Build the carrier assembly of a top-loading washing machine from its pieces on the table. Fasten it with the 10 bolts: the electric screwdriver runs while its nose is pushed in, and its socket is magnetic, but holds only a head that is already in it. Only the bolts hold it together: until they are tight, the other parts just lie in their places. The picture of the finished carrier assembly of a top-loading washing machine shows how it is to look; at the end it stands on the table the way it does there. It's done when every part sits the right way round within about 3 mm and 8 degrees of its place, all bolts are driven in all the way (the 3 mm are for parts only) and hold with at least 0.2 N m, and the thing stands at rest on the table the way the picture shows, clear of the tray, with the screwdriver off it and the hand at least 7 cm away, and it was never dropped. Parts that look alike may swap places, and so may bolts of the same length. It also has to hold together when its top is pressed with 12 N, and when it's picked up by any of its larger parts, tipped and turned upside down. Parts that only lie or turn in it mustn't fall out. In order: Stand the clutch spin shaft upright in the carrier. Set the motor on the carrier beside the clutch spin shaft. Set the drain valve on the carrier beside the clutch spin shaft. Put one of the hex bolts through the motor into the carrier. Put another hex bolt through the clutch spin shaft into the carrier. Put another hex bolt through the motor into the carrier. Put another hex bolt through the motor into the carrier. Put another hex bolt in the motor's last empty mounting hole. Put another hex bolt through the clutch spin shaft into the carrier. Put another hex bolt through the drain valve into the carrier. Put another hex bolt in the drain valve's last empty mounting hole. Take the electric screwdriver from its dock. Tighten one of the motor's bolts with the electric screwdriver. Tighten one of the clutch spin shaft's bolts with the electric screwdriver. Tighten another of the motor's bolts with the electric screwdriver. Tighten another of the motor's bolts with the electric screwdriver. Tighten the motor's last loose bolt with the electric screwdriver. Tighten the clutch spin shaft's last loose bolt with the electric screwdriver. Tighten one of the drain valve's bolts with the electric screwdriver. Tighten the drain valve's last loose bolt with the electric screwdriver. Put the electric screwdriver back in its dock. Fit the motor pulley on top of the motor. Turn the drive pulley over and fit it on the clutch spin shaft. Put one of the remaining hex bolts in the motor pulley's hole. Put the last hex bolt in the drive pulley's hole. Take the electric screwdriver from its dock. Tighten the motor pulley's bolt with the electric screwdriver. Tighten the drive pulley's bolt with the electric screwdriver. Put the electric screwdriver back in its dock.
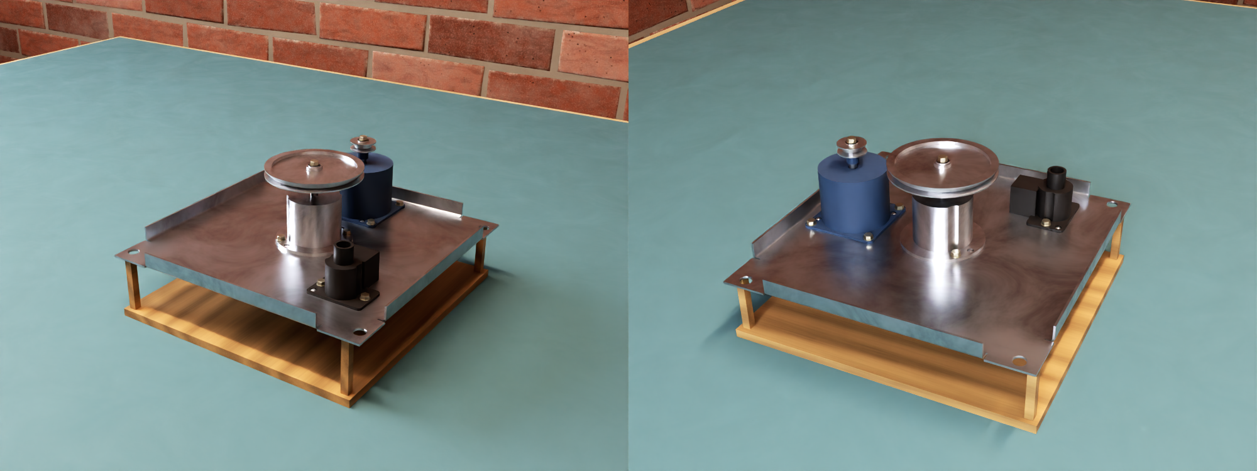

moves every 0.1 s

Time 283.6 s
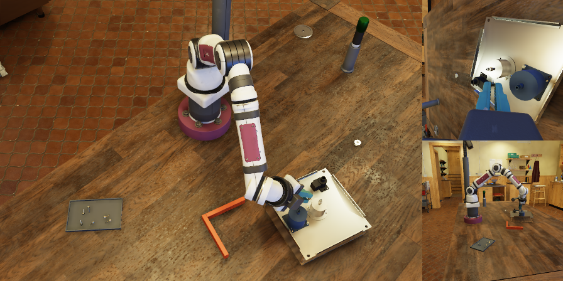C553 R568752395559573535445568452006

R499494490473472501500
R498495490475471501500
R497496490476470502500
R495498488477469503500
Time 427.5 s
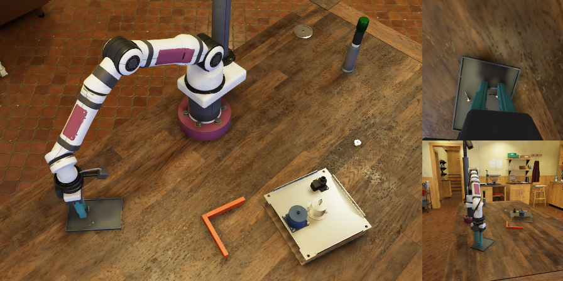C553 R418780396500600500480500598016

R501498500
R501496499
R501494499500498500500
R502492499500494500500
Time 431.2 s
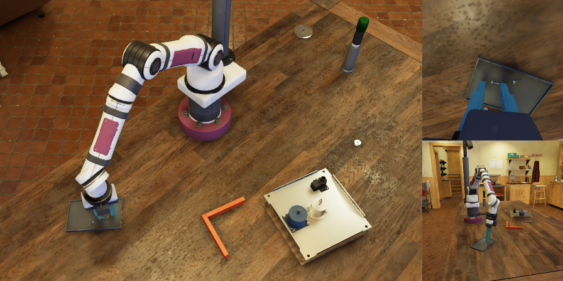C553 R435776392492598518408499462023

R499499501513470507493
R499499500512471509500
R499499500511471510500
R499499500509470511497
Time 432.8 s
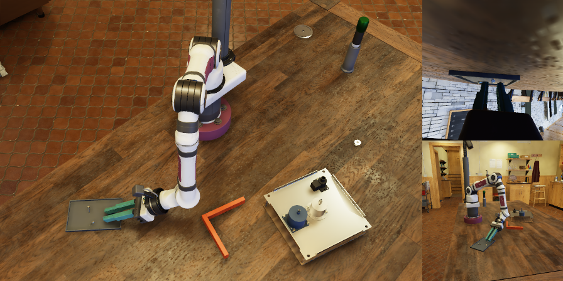C553 R434777392412547501499500400013

hold
hold
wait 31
R500501500
R499502500
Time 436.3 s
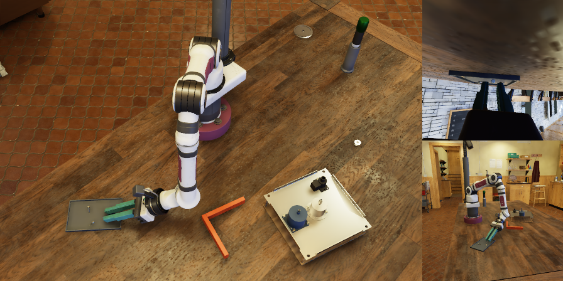C553 R434777392412547501499500400013

R499503500
R500502500
R501502500
hold
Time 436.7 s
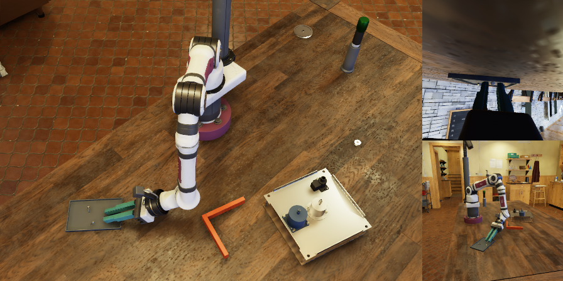C553 R434778392412547501499500400013

R500500500
R500500500501500500495
hold
R500500500
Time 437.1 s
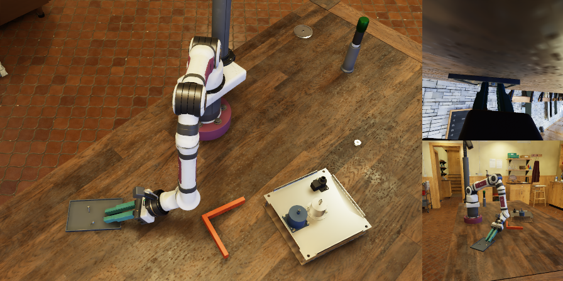C553 R434778392412547501499501400007

R500500500500500500504
R500500500500500500497
hold
hold
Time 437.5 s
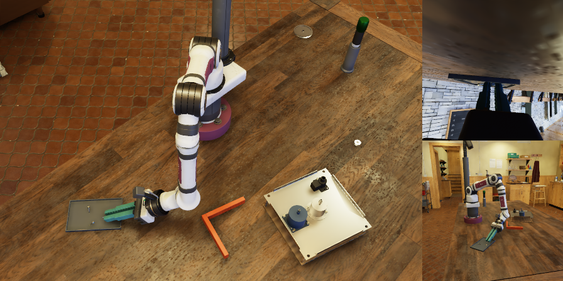C553 R434778392412547501499501400006

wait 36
R500499500
R499496500
R501493500498501499500
R507491499495504499500
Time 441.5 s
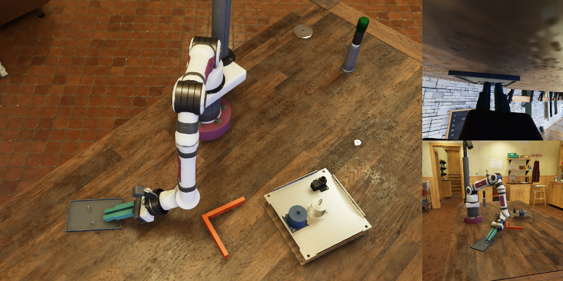C553 R434776392412547501499500400006

R516489499491507498500
R525488498485510497500
R533487497480514496500
R542488496475519494500
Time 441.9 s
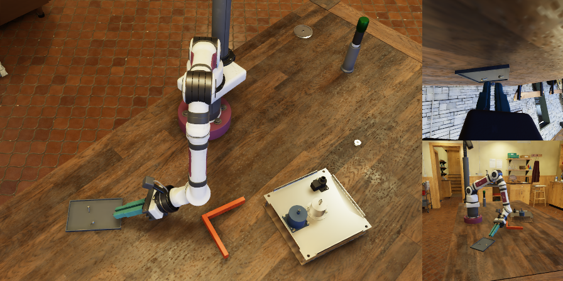C553 R444771391414551503485480403006

R548490495471523493500
R552491495469525493500
R553492495469526494500
R553492496470527494500
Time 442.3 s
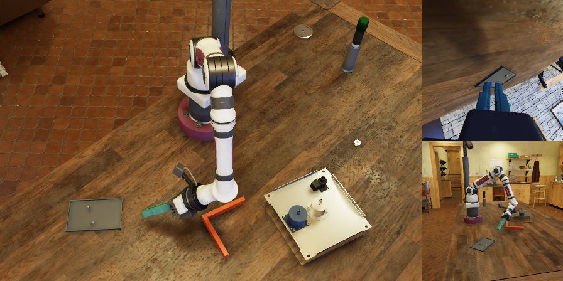C553 R462768390420560506456449426006

R553492496471528494500
R554491496472530494500
R555492496473531494500
R555492495474531494500
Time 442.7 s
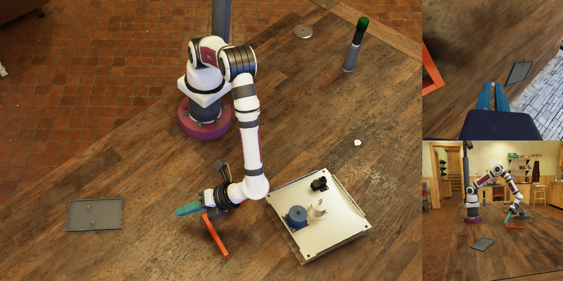C553 R488764388430570510429432482006

R555492496474532495500
R555492498475533496500
R555494502477534496500
R554497506478535496500
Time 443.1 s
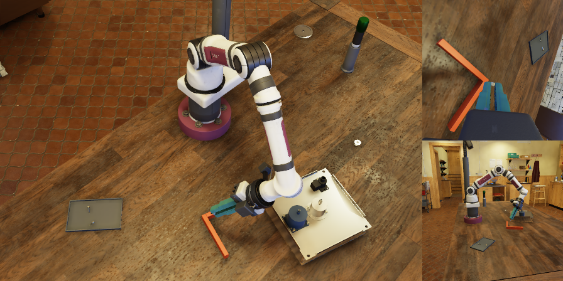C553 R511760387439578514431439539006

R555499510478535496500
R555499513479536497500
R555499514481536497500
R555501515482537498500
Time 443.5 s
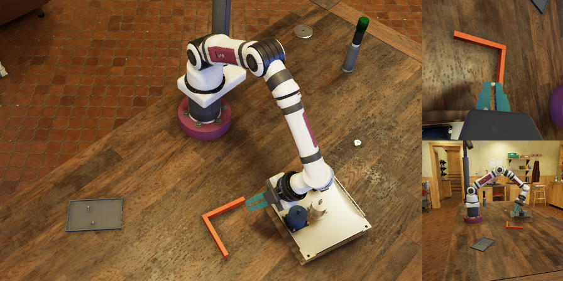C553 R533759392450585517461461583006

R554502515484538498500
R552501516485539498500
R552500517486539499500
R552501517487539499500
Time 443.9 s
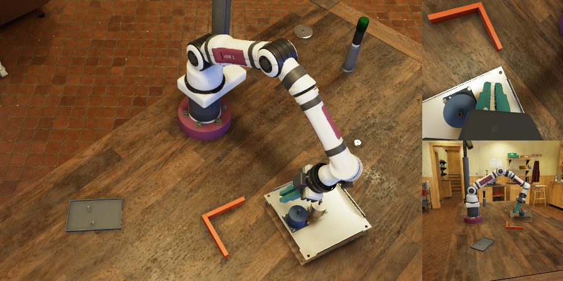C553 R555760399461590521512482598006

R553501517488539499500
R551501516490538500500
R547502515492535500500
R539505513493529500500
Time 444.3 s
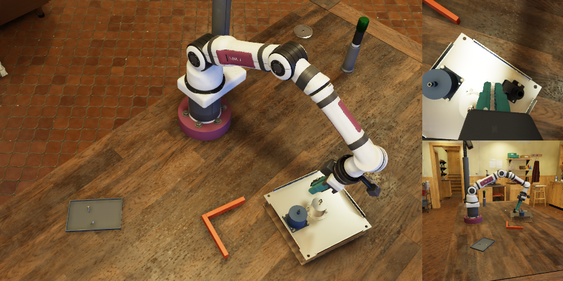C553 R576760406473593525560496580006

R529507510495522500500
R519508507497514500500
R511507504498508499500
R504506502499504499500
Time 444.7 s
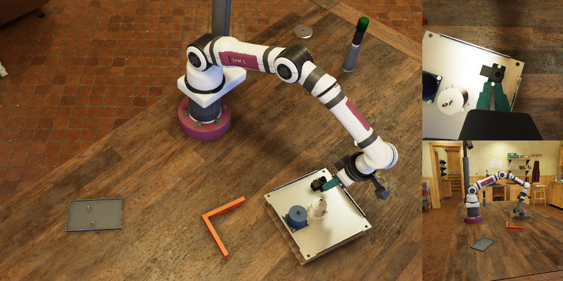C553 R585763409478594525577501564006

R501504501
hold
hold
hold
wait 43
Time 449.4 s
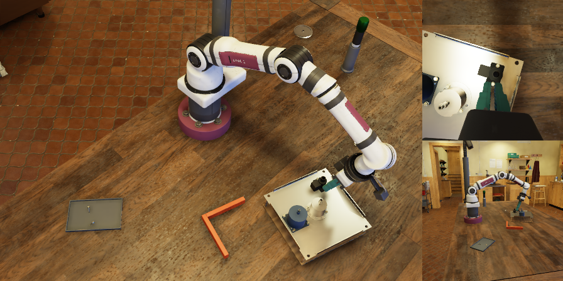C553 R585764410479594525578500563006

R499502500
R499504501
R500505501
R500504500
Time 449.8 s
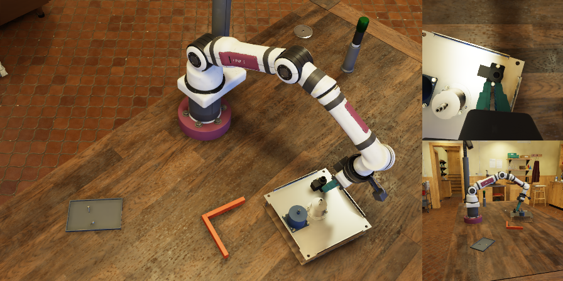C553 R585765410479594525578500563006

hold
R501501499
hold
R501501501
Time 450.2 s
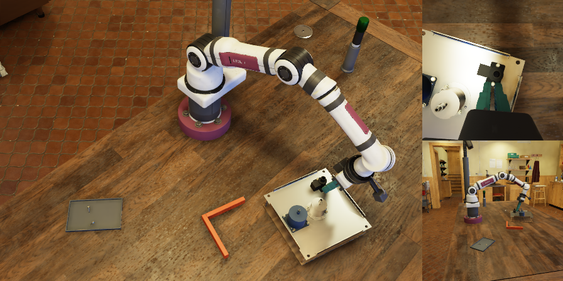C553 R585766410479594525578500563006

R500501501
hold
R499500500
hold
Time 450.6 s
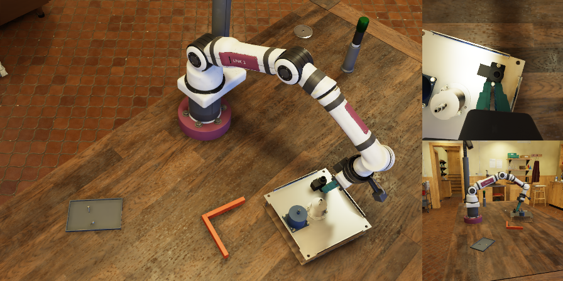C553 R585766410479594525578500563006

hold
R500501500
hold
R500501500
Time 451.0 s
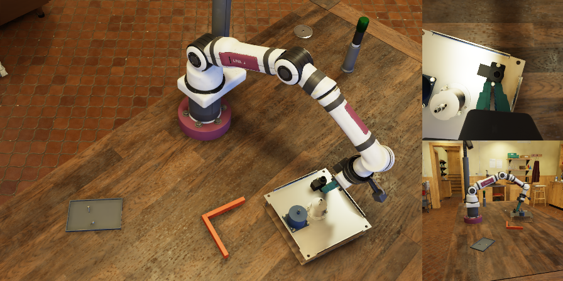C553 R585766410479594525578500563006

hold
hold
hold
hold
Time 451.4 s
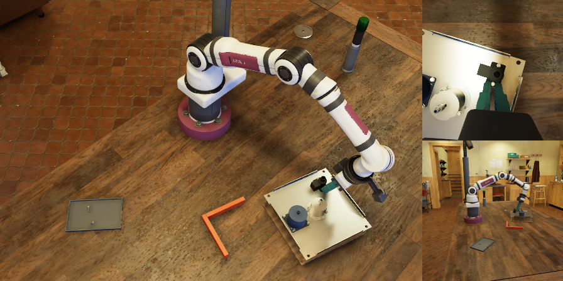C553 R585766410479594525578500563006

hold
hold
hold
hold
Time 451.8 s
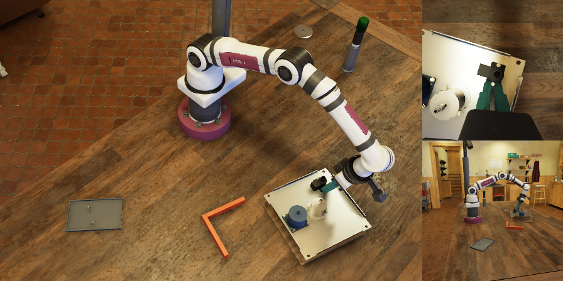C553 R585766410479594525578500563006

hold
hold
hold
hold
hold
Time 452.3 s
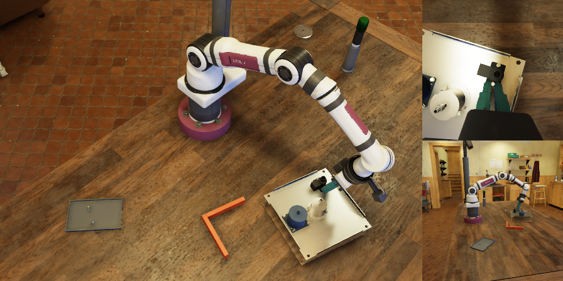C553 R585766410479594525578500563006

hold
hold
hold
hold
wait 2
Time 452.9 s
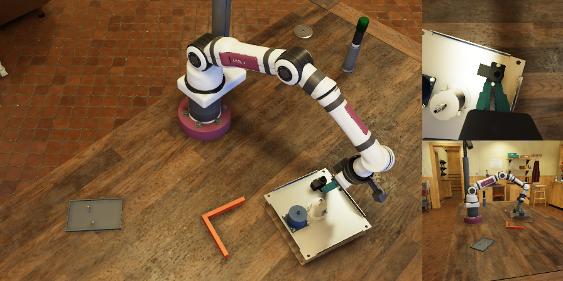C553 R585766410479594525578500563006

hold
hold
hold
hold
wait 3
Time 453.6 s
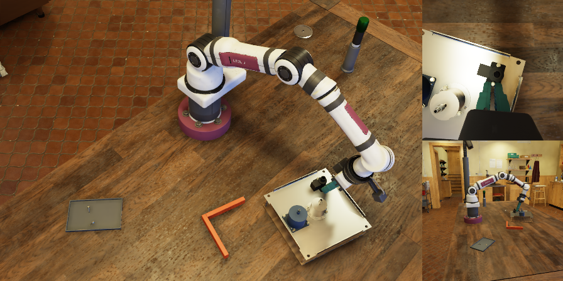C553 R585766410479594525578500563006

hold
hold
hold
hold
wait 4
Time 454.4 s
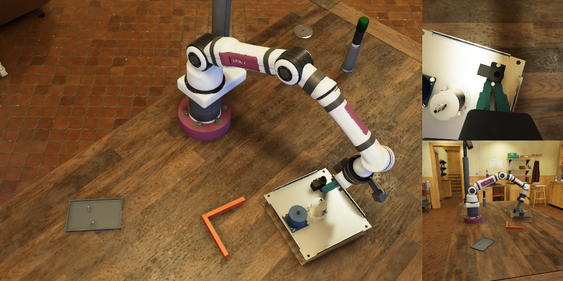C553 R585766410479594525578500563006

hold
hold
hold
hold
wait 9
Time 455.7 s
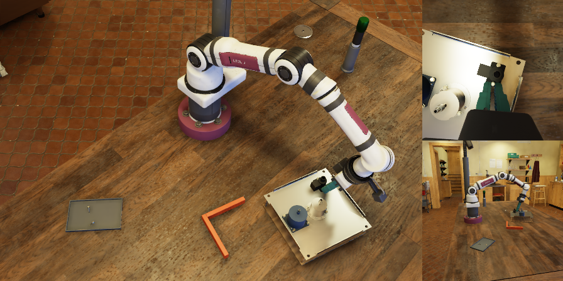C553 R585766410479594525578500563006

hold
hold
hold
hold
hold
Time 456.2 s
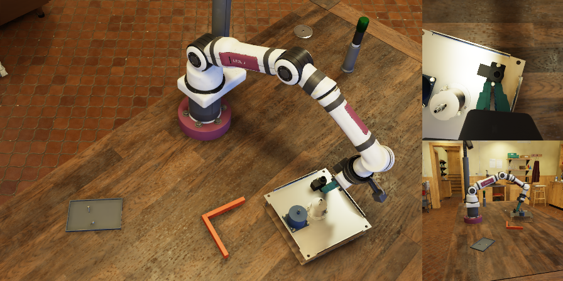C553 R585766410479594525578500563006

hold
hold
hold
hold
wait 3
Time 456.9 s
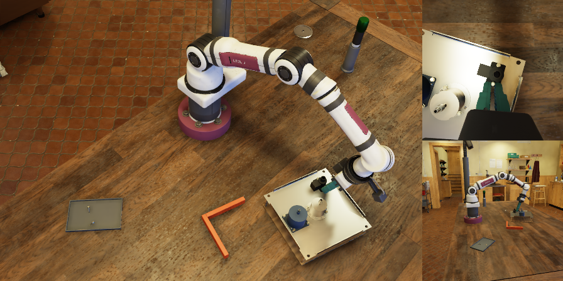C553 R585766410479594525578500563006

hold
hold
hold
hold
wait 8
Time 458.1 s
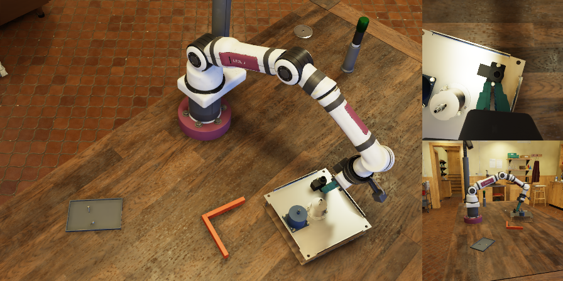C553 R585766410479594525578500563006

hold
hold
hold
hold
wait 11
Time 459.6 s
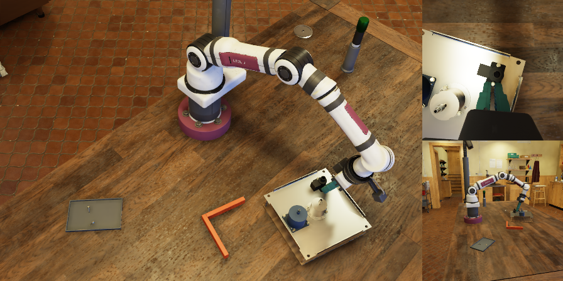C553 R585766410479594525578500563006

R500501500
R500502500
R500503500500500500504
hold
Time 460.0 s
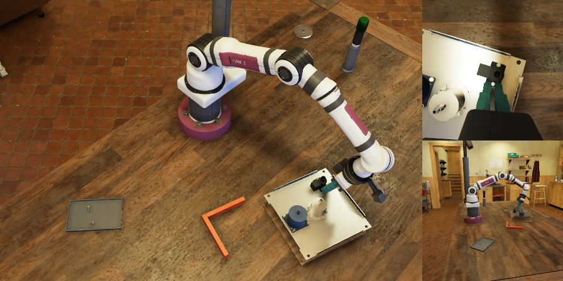C553 R585767410479594525578500563006

R500501500
hold
hold
R500496500
